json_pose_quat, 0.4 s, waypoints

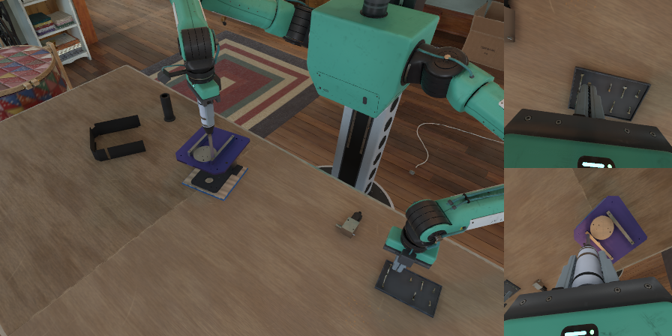R 593 -176 305, -1 0 -100, -34 -94 1, 36. L 493 405 42, -2 -4 -100, -20 98 -4, 2. Base. Camera 1095 444 883, -52 -48 -70, -66 75 -2
{"right": {"position": [0.593, -0.176, 0.305], "rotation": [0.003, 0.985, -0.174, -0.005], "gripper": 0.036}, "left": {"position": [0.493, 0.405, 0.042], "rotation": [0.012, 0.098, -0.995, 0.020], "gripper": 0.002}, "base": [0.000, 0.000, 0.000]}

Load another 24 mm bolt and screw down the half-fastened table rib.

{"right": {"position": [0.594, -0.176, 0.297], "rotation": [0.002, 0.985, -0.174, -0.005], "gripper": 0.026}, "left": {"position": [0.498, 0.340, 0.068], "rotation": [0.081, 0.177, -0.974, 0.113], "gripper": 0.000}}
